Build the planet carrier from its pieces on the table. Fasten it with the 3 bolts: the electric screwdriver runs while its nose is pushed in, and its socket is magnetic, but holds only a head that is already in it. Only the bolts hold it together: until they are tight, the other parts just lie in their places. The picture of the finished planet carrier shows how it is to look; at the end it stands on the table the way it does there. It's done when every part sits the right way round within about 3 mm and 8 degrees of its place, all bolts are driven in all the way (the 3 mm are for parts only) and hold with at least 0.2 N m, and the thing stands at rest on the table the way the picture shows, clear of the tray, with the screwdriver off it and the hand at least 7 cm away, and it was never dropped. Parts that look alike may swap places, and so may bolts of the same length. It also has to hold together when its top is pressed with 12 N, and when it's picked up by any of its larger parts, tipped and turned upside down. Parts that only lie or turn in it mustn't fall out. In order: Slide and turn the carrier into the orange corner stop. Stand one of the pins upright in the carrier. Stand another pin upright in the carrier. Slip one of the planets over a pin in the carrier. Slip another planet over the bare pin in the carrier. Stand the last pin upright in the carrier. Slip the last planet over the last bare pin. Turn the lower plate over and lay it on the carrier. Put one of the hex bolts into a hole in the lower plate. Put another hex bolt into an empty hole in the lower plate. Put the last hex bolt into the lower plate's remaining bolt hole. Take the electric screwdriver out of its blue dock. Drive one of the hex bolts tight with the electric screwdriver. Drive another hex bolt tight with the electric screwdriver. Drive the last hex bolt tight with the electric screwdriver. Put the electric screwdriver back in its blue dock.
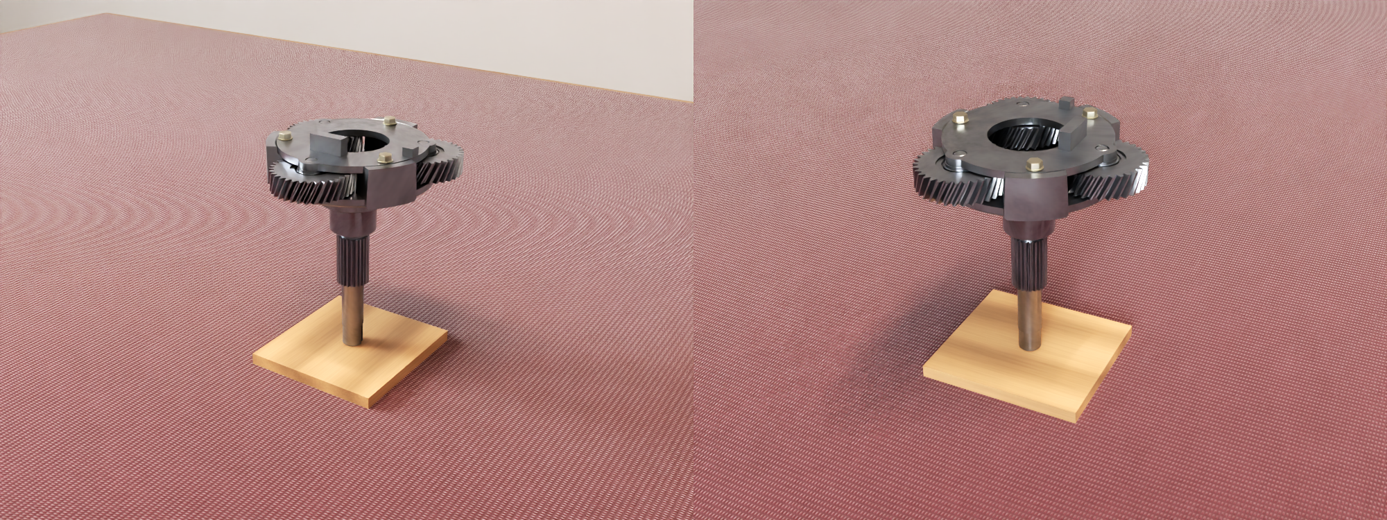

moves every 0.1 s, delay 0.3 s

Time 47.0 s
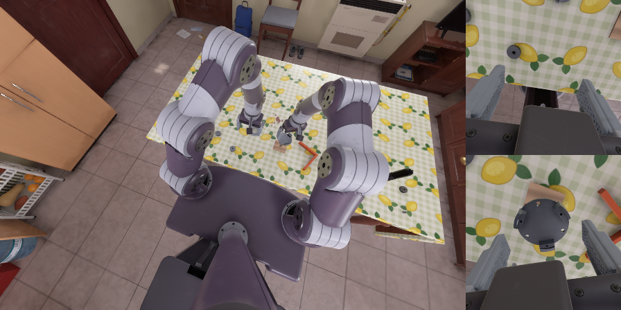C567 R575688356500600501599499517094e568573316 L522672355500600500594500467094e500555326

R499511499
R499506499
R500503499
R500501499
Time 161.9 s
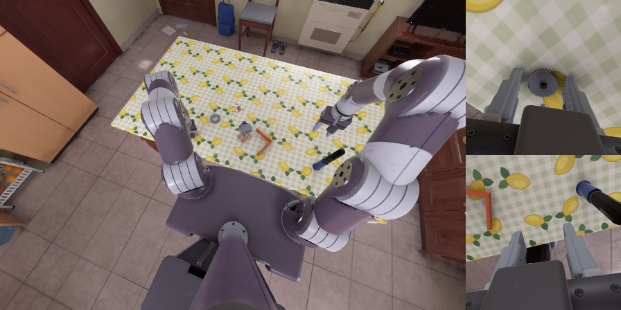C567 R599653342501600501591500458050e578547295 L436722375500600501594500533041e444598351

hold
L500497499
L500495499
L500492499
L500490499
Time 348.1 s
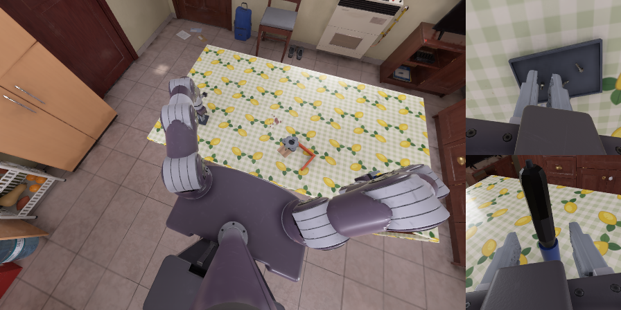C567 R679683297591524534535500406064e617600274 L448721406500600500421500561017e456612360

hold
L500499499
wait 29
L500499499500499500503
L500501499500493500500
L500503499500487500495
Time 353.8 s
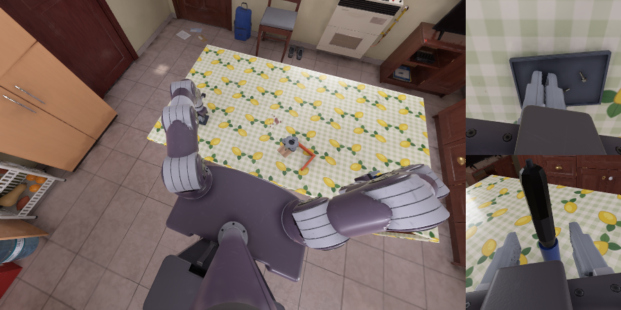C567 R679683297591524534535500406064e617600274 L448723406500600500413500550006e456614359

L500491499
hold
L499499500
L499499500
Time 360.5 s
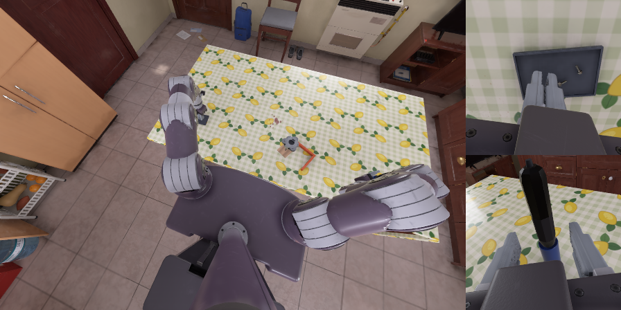C567 R679683297591524534535500406064e617600274 L448719406500600500413500550006e456610360

L517492492503509500500
L526492489505515501500
L534492486507521501500
L540491484509526502500
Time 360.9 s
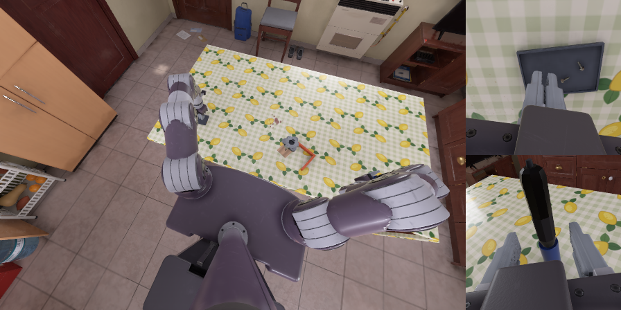C567 R679683297591524534535500406064e617600274 L451717405500600502416498555006e458604359

L543490483510529502500
L543491483511531503500
L542492483512531503500
L542491484512531503500e526488490
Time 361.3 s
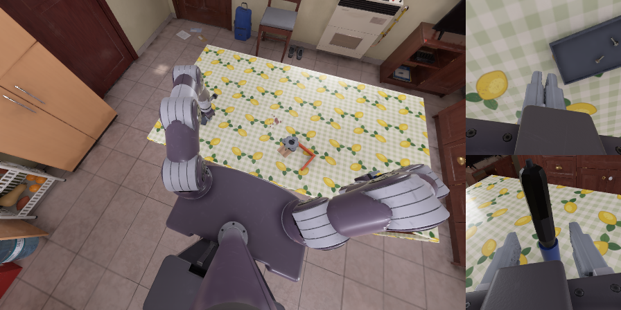C567 R679683297591524534535500406064e617600274 L466713399499599515439488579006e469594356

L542491484512530504500
L541492484513530505500
L540492485514531504500
L539491486514530504500
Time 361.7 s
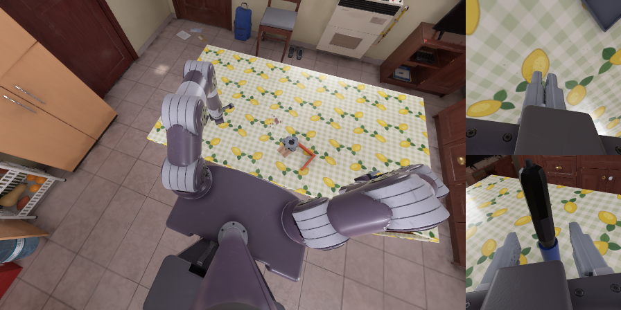C567 R679684297591524534535500406064e617602274 L485710393504595532481470594006e480589352

L538491485514530505500
L538491485515529505500
L539491486516529505500
L539491486517529505500
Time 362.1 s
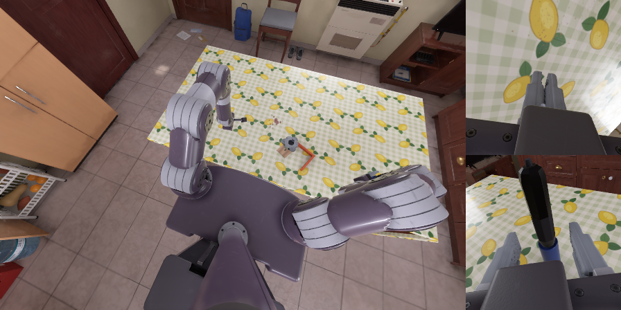C567 R679684297591524534535500406064e617602274 L502707387514588546526452584006e491588346

L539490485518528506500
L540490484519528506500
L541490484519527506500
L541490483520526506500
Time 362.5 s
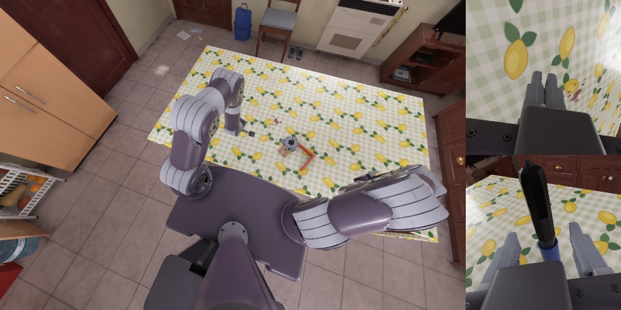C567 R679684297591524534535500406064e617602274 L520703381529577557561439551006e500590340

L542489483521525505500
L543489482522524505500
L544489481523524505500
L545488480524523505500
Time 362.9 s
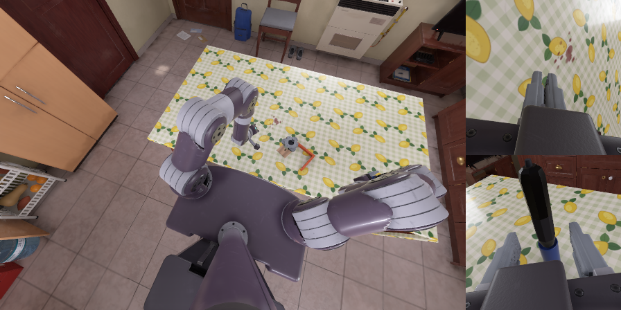C567 R679684297591524534535500406064e617602274 L538698374545563563579439504006e510593333

L547487478525522505500
L549487477525521504500
L549487477524519503500
L549487477523517502500
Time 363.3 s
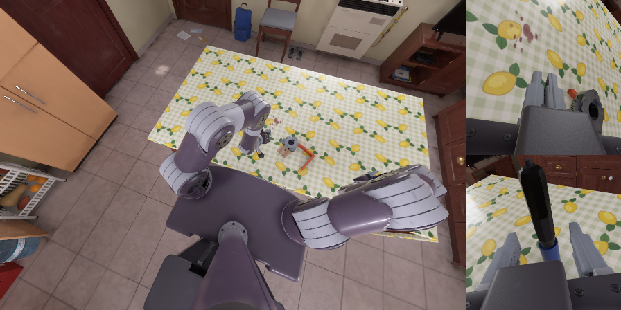C567 R679684297591524534535500406064e617602274 L558693365563545563577453457006e519599324

L547488478521515501500
L540494481517512501500
L531500484512509501500
L518505490507505500500
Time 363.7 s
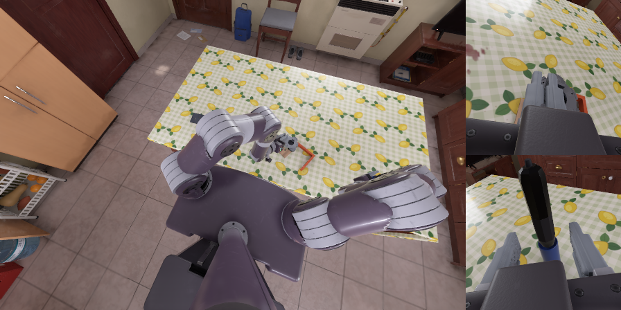C567 R679684297591524534535500406064e617602274 L580688355577527557563479425006e526605316

L506508497
L500507500
L499503500
hold
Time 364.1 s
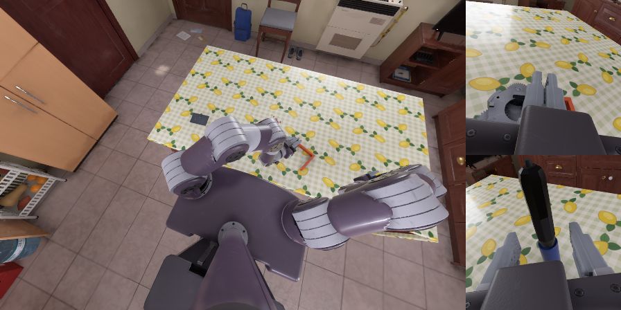C567 R679684297591524534535500406064e617602274 L591689350583519552555492417006e529611313

hold
hold
hold
hold
hold
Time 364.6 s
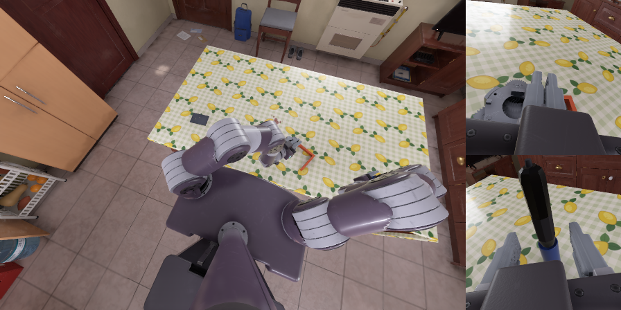C567 R679684297591524534535500406064e617602274 L592690350583520552555492417006e529612313

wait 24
L499500500
L499503500
L499503500
L499501500
hold
hold
hold
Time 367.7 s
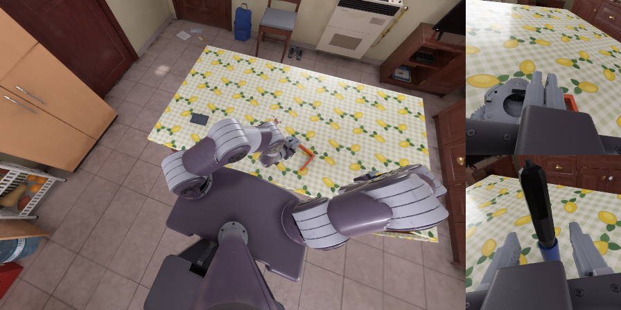C567 R679684297591524534535500406064e617602274 L592691350583520552555492417006e529613313

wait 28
L499500500
hold
L499501499
L499501499
hold
hold
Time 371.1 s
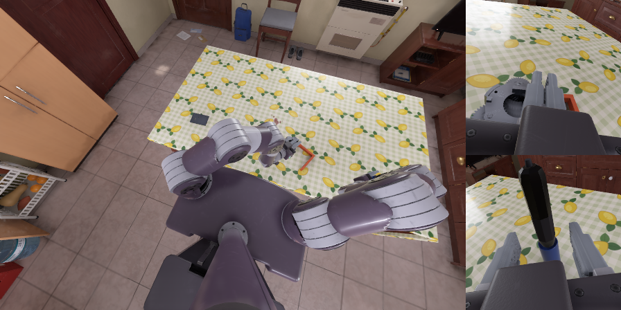C567 R679684297591524534535500406064e617602274 L592692350583520552555492417006e529614313

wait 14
L499500500
L499501500
hold
hold
L499499500500500500515
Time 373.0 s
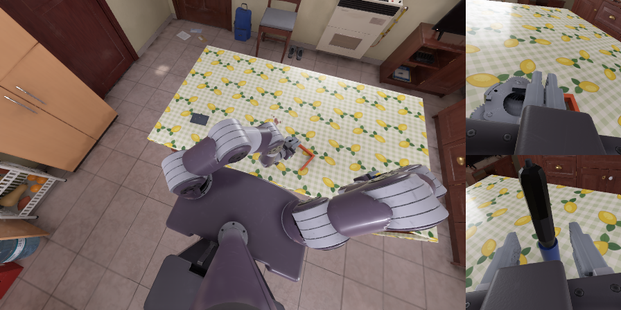C567 R679684297591524534535500406064e617602274 L592693350583520552555492417006e529614313

L499499500500500500504
hold
L499499500
hold
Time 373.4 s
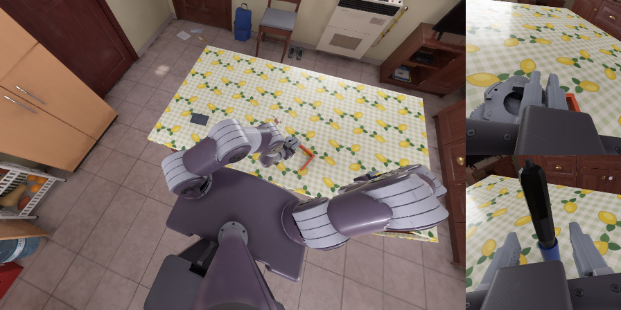C567 R679684297591524534535500406064e617602274 L592693350583520552555492417021e529614313

hold
hold
hold
hold
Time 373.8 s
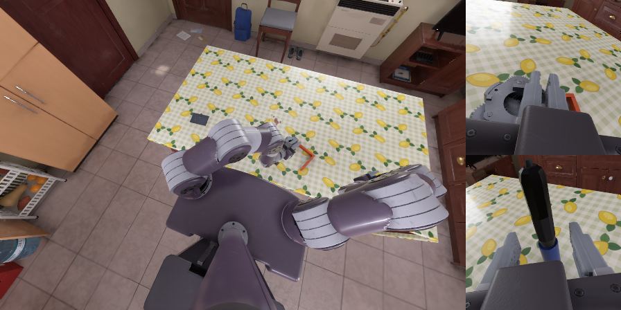C567 R679684297591524534535500406064e617602274 L592693350583520552555492417010e529614313

hold
hold
hold
hold
